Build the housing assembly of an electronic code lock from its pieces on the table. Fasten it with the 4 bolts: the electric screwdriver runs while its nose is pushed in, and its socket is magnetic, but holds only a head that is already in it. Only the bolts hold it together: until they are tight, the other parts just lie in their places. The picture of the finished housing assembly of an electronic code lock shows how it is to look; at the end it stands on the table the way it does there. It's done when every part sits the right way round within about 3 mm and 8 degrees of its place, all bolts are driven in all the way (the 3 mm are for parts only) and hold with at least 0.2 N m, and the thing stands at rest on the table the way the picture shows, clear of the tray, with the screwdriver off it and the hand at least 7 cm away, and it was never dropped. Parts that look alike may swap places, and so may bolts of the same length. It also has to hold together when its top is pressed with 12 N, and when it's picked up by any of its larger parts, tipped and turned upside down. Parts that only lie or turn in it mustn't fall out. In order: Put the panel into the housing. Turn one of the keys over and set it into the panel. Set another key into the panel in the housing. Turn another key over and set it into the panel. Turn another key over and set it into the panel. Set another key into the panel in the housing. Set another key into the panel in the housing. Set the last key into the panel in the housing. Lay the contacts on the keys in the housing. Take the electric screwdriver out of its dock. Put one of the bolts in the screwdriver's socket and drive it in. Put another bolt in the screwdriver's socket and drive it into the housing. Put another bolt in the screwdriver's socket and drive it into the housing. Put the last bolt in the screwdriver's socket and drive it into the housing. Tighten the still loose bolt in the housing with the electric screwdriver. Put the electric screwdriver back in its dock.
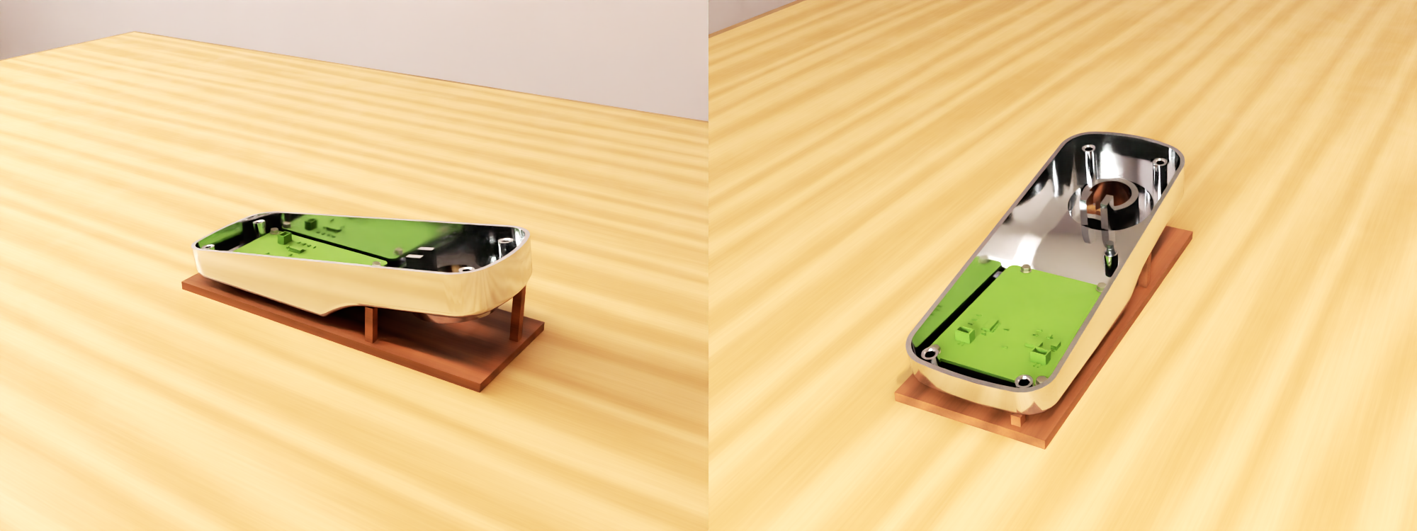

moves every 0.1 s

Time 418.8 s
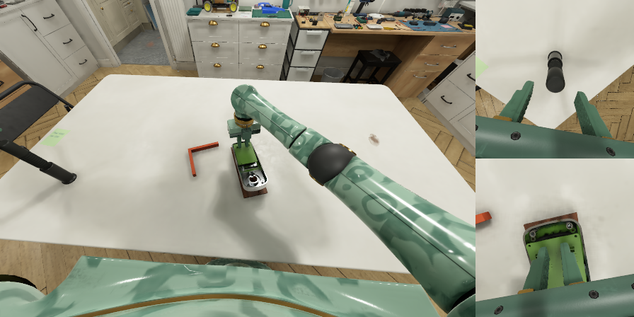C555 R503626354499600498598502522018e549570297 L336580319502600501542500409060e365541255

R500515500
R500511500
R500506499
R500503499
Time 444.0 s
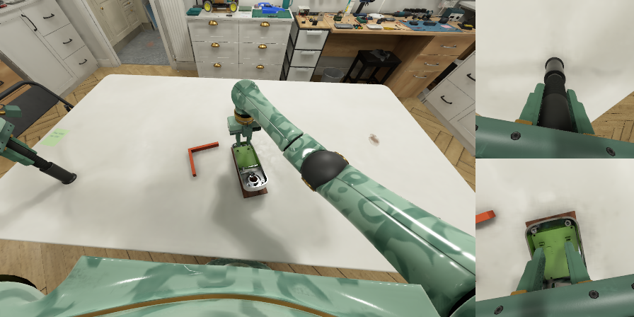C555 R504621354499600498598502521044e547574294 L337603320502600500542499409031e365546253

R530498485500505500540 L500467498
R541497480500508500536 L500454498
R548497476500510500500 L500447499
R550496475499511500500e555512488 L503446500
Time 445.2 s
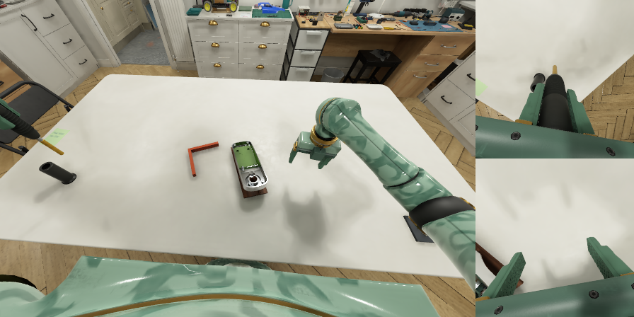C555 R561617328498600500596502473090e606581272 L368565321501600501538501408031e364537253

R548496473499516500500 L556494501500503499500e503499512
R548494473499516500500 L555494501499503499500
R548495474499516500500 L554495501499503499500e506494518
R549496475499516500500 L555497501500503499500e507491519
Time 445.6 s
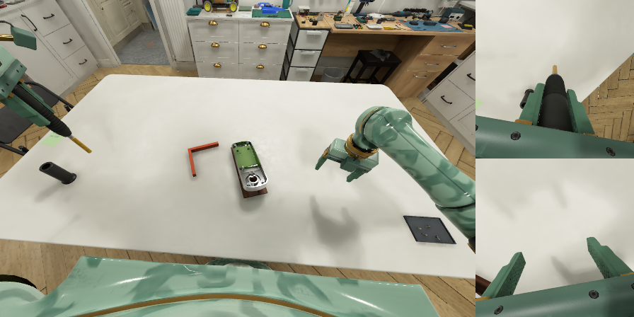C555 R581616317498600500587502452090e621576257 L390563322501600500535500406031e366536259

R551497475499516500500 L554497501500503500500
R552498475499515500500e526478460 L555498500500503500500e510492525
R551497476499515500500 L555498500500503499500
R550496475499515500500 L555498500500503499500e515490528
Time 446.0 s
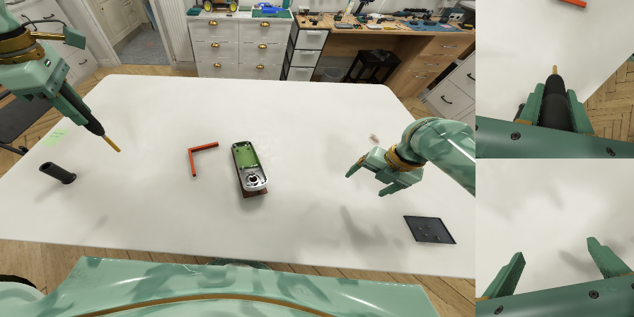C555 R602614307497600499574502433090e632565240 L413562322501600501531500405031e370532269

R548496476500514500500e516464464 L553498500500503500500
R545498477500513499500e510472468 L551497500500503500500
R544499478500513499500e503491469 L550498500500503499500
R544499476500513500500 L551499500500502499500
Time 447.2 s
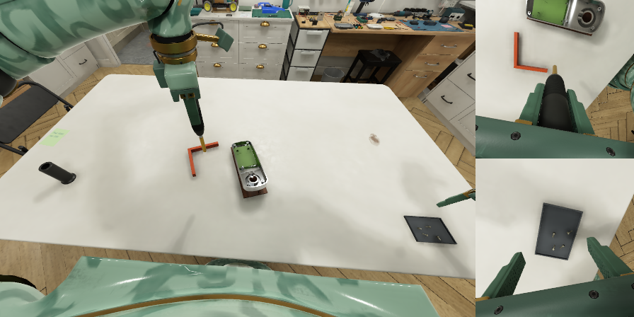C555 R655616281497600500536501407090e631564212 L476563324501600500521500402031e408524305

R505506496500501499500 L521501501
R501504498 L514501501
R500502499 L507501501
R500501499 L503502500
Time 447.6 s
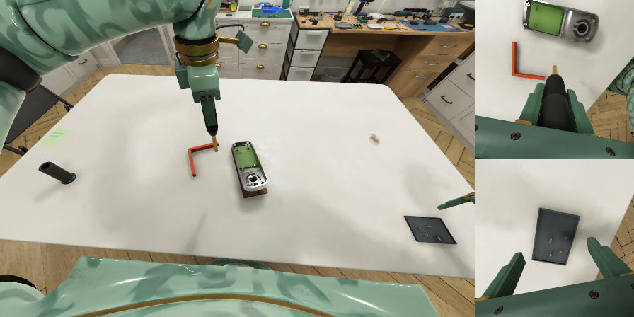C555 R657618280497600500535501406090e631565211 L483564325501600500521500402031e414524307

Re498504501
hold
hold
L499499500
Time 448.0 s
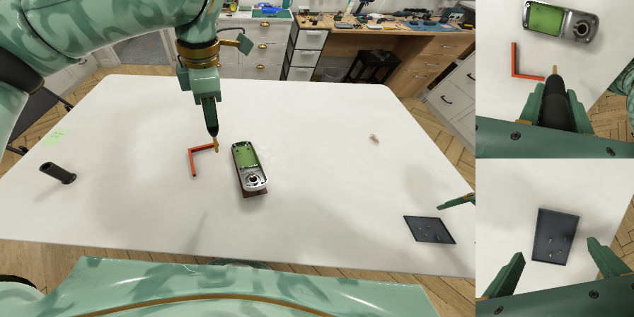C555 R657618280498600500535501406090e630567212 L483565325501600501521500402031e414524308

hold
hold
hold
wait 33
R499500500500500500460
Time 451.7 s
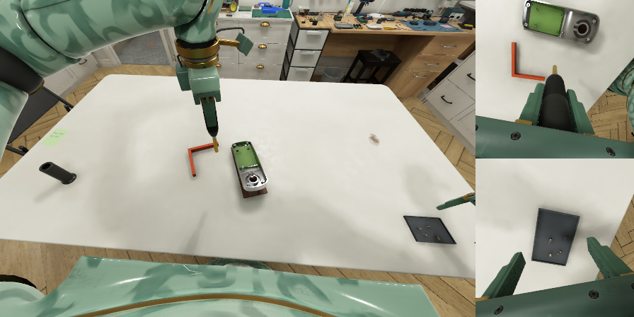C555 R657618280498600500535501406090e630567212 L483565325501600501521500402031e414524308

R497503501500504500460
R494507502500509500460
R491514503500515500472
R490519504500521500500
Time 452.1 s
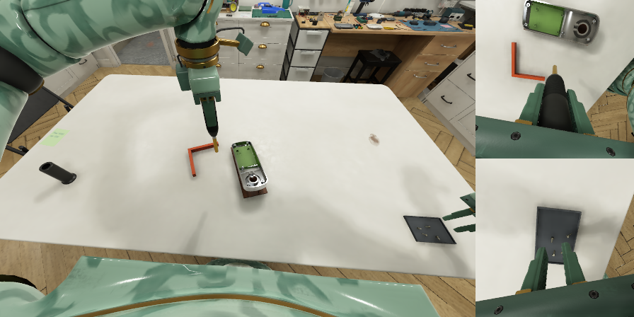C555 R654621281498600500524501403022e630567212 L483565325501600501521500402031e414524308

R492518503500519500500
R495513502501513500500
R497509501501506500500
R499505499
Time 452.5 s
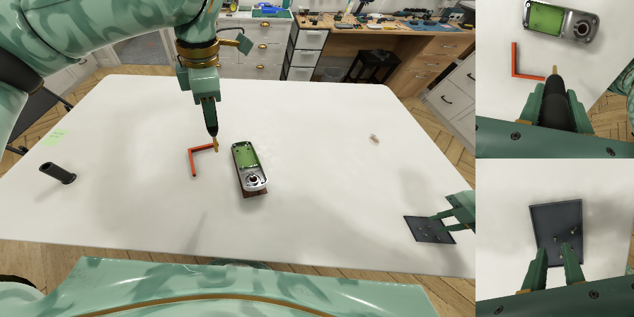C555 R652628282498600501503501400022e629569212 L483565325501600501521500402031e414524308

R500502499
hold
hold
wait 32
R500499499500500501489
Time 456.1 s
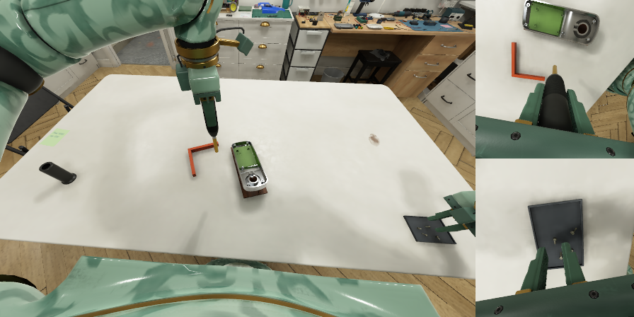C555 R652628281498600501504501400022e629569212 L483565325501600501521500402031e414524308

R498502499
R496506499
R495511499
R497513499
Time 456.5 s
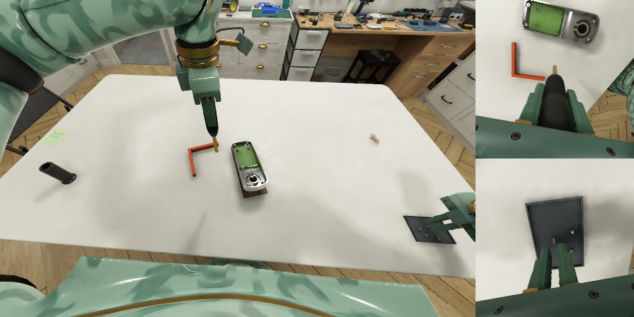C555 R651631281497600501504501400011e629571212 L483565325501600501521500402031e414524308

R499513499
R500509500
R500506500
R500503500
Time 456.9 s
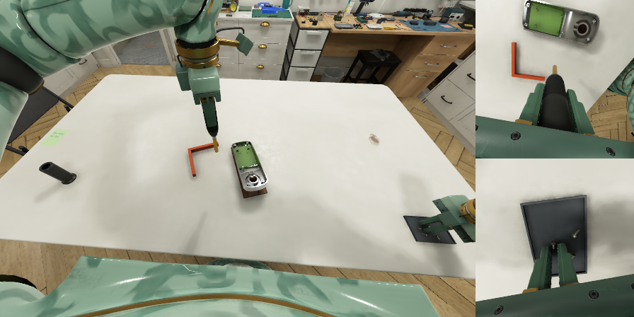C555 R651635281497600501504501400011e628573213 L483565325501600501521500402031e414524308

hold
R500500499
hold
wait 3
R500499500500500500497
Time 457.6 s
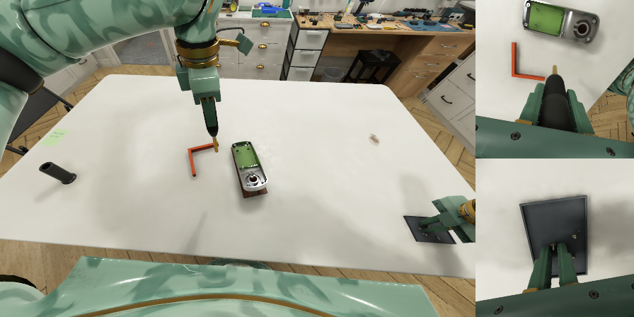C555 R651636281497600501504501400011e627573213 L483565325501600501521500402031e414524308

R500499500500500500509
R500500500500500500497
R500500499500500500497
hold
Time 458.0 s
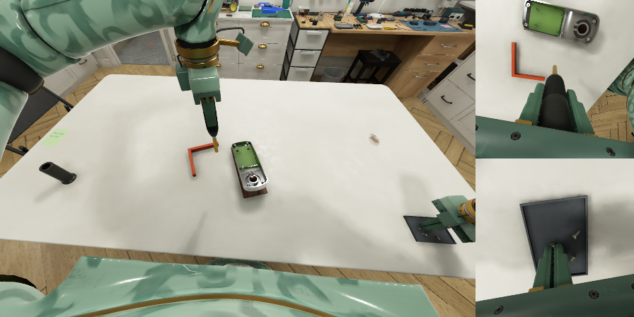C555 R651636281497600501504501400003e627573213 L483565325501600501521500402031e414524308

R500499500500500500497
R500499500
hold
hold
hold
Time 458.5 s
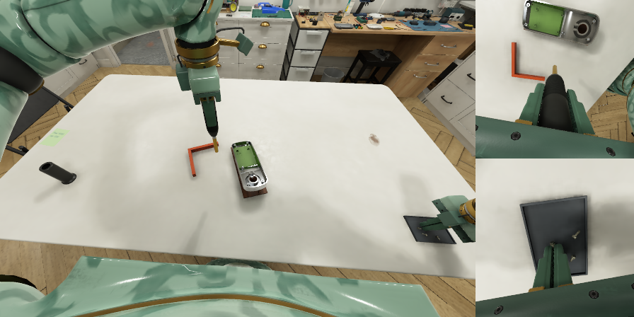C555 R651635281497600501504501400002e628573213 L483565325501600501521500402031e414524308

R500500499500500500509
hold
hold
R499499500500500500509
hold
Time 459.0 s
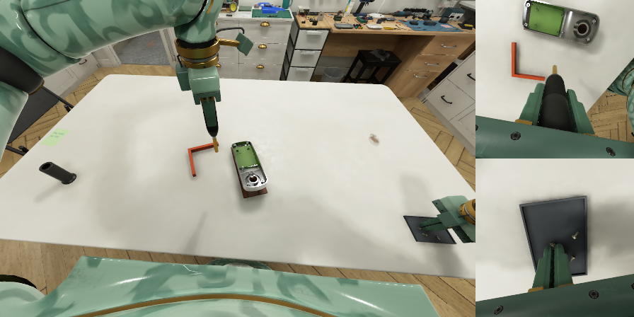C555 R651636281497600501504501400002e628573213 L483565325501600501521500402031e414524308

hold
hold
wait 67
R500496500
R499490500
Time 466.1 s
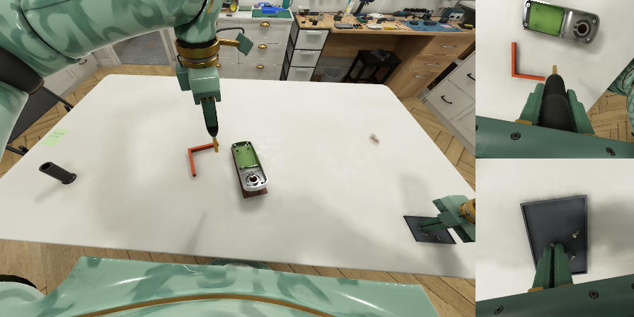C555 R651635281497600501504501400003e628572213 L483565325501600501521500402031e414524308

R495479501500500501500e504492499
R489468503500500504500
R477466507499500507500
R463470511499500509500
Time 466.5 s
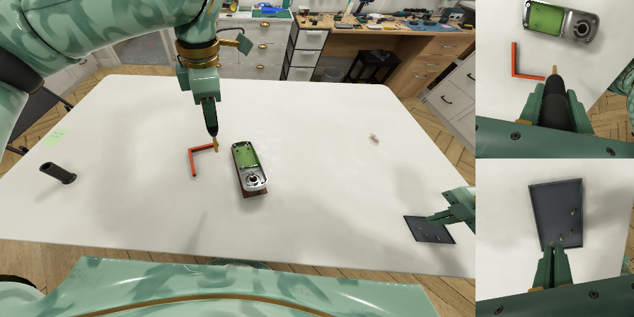C555 R644623283491600500503501400003e630567213 L483565325501600501521500402031e414524308

R454476514498500511500
R449480514498499512500
R447484514499500513500
R445487514499500514500
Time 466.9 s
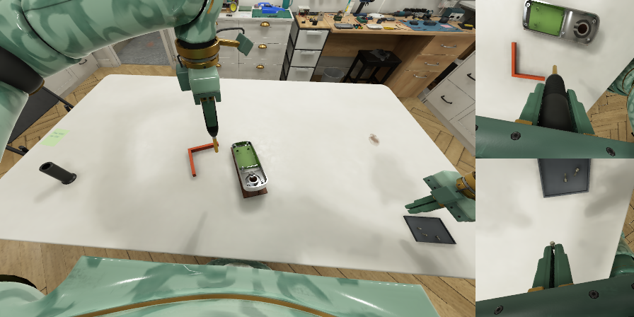C555 R623615289476597498504499400003e634559217 L483565325501600501521500402031e414524308

R445490515497507514500e506487519
R444490515494516514500
R444491515490524514500
R445491515487528514500e502499523
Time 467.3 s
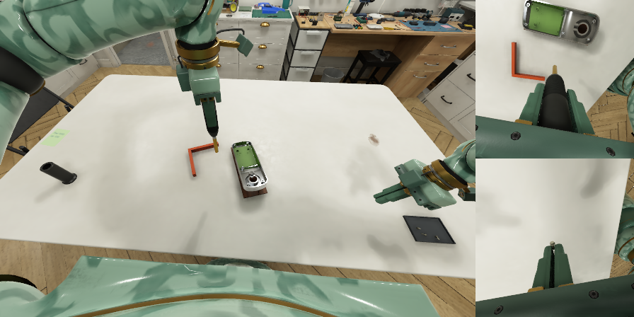C555 R600612295458591496481487403003e637552227 L483565325501600501521500402031e414525308

R447491515484530514500
R447492515482531514500
R448492514479531513500
R448493513477531512500
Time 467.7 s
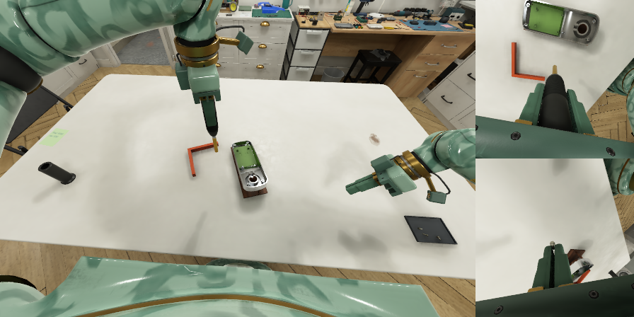C555 R578608300441580494448456427003e635560235 L483564325501600501521500402031e414524308

R449494514476530511500
R451495514475528511500
R453494513473527511500
R455494513472527510500
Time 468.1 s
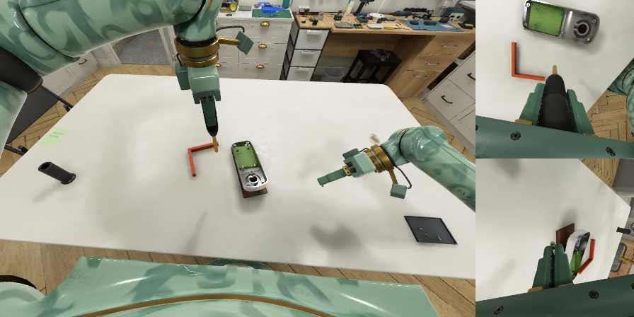C555 R558606304428569492435429473003e629569244 L483565325501600501521500402031e414524307

R455494513471525509500
R454496512470524509500e481519519
R454496512469523509500
R454496512468522509500
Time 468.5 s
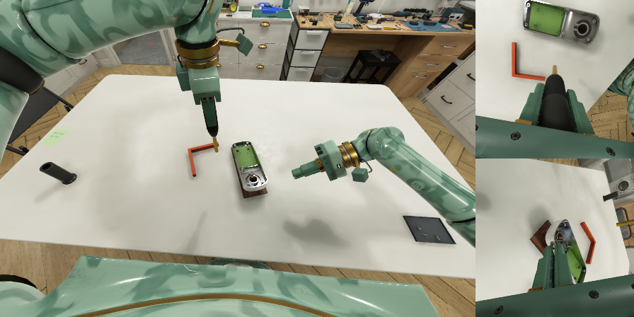C555 R539605309418556491444422527003e622577253 L483565325501600501521500402031e414525308

R454496512467520509500
R454497513466519509500
R453497514465517508500
R450496514464516508500
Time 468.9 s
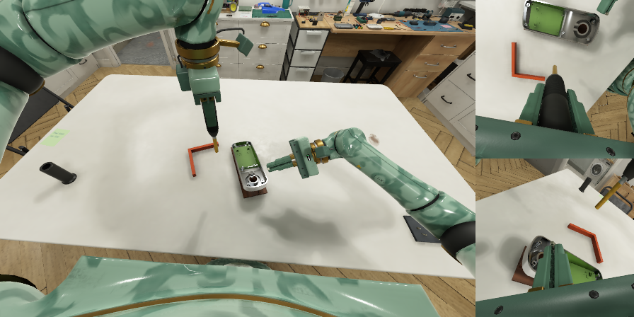C555 R519603315410541488464443574003e613582262 L483565325501600501521500402031e414525308

R447495514465514508500
R446496513465513508500
R446498512467510507500
R448500511470508506500
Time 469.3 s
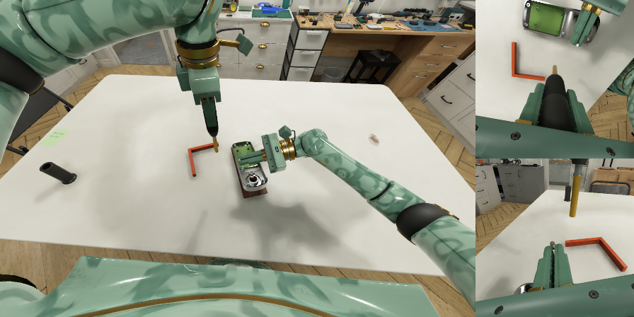C555 R497601320404526486481483597003e599587271 L483565325501600501521500402031e414525308

R456500509477506504500
R467501505484505503500
R478501502491503502500
R486501500
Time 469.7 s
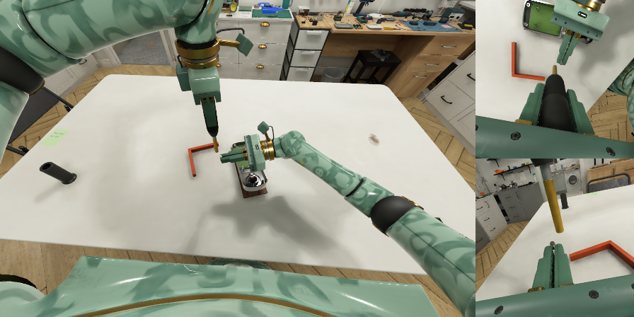C555 R485602322403519486486503599003e589590276 L483565325501600501521500402031e414525308

R492500500
R496500500
R498500499
hold
